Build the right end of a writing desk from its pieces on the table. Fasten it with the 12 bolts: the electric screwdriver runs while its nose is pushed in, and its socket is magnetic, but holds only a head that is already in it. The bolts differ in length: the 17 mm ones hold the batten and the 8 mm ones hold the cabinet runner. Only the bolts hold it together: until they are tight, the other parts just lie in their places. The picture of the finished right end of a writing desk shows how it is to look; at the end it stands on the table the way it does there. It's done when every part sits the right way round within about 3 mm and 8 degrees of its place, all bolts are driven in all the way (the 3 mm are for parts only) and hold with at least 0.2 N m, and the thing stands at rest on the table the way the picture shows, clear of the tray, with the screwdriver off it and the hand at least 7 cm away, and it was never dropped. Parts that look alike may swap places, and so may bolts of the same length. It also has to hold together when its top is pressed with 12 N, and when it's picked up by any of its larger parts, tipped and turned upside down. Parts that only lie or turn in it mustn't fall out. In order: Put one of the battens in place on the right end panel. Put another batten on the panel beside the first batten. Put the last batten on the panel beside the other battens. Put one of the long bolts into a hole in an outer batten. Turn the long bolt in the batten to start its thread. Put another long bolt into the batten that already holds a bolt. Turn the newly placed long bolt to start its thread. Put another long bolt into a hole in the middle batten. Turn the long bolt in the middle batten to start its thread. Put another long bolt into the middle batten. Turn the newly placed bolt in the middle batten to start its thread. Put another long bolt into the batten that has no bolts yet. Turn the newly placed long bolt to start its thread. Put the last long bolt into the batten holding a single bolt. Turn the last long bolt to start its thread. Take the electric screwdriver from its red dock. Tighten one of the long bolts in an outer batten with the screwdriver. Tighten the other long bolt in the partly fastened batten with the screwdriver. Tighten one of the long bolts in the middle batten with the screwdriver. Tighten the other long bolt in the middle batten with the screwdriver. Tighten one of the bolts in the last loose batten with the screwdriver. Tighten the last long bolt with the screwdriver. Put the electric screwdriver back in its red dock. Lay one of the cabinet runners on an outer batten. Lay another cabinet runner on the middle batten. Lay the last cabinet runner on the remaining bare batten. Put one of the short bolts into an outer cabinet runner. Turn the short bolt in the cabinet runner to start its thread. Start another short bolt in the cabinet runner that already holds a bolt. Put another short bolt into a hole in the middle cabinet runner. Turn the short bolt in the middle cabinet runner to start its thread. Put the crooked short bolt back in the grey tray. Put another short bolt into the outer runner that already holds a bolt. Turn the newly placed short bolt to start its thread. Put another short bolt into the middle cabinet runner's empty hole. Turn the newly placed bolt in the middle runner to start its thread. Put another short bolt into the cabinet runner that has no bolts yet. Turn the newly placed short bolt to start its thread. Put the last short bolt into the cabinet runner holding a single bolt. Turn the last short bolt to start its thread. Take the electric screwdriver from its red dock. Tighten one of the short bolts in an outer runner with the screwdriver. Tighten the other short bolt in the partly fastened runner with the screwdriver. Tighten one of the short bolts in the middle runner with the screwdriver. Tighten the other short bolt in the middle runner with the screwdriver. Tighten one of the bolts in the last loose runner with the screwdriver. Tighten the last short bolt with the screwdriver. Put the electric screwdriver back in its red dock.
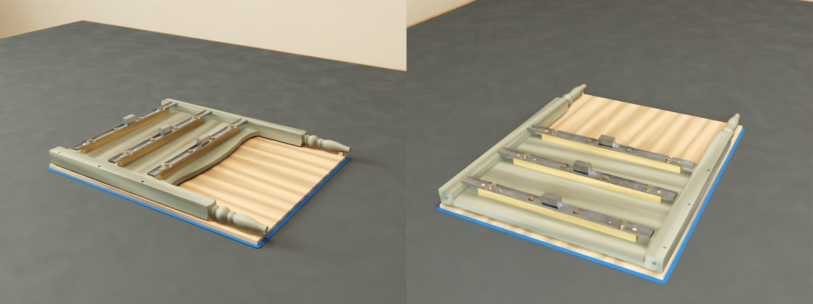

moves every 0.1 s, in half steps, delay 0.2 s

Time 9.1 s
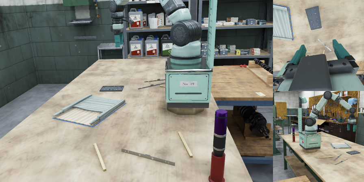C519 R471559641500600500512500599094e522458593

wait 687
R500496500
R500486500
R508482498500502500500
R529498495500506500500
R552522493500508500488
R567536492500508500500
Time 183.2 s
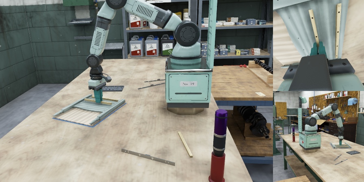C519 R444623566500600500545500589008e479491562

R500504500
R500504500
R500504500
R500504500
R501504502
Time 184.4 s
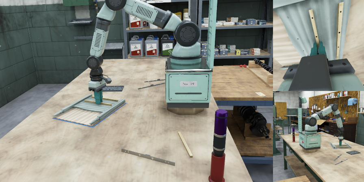C519 R444625566500600500545500589008e478492562

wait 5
R499502498
R498504496
R500504496
R503504496
R504502498
R504502500
R504502505
R503504505
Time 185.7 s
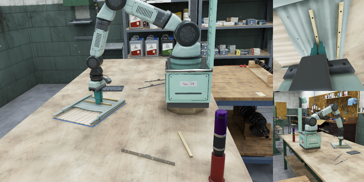C519 R444625566500600500545500589008e478492562

R501504506
R498504505
R497502504
R496502502
R497502499
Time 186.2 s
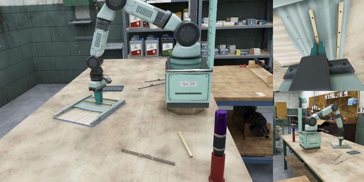C519 R444625566500600500545500589008e478492562

hold
R500504500
hold
R501502502
hold
hold
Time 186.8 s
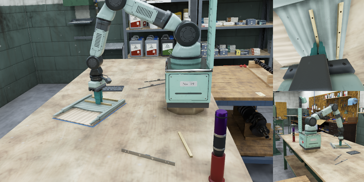C519 R444625566500600500545500589008e478492562

R500502500
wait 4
R500502500500500500504
hold
R500500500500500500510
hold
R500498500500500500503
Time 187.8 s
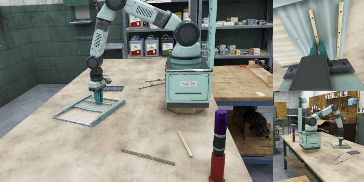C519 R444625566500600500545500589019e478492562

hold
R501498502
hold
hold
hold
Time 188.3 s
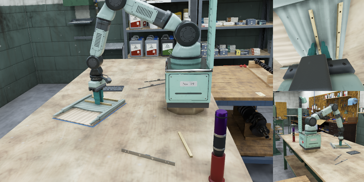C519 R444624566500600500545500589022e478492562

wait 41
R500496500
R500484500500498500500
R501472493500492500500
R501466475500480500500
R503464452500468500500
R508466425500460500500
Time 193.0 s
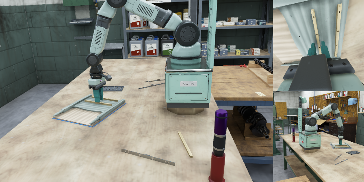C519 R444619564500600500539500592022e481488561

R514472409500458500505
R519478402500460500500
R525480401500462500500
R531486403500466500500
R535488403500466500500
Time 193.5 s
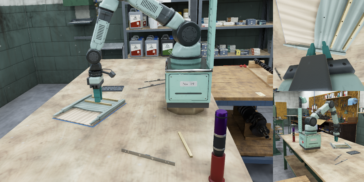C519 R450612538500600500500500600027e486481547

R539492407500466500500
R544494407500464500500
R549492409500466500500
R552490410499468498500
R556492413499466498500
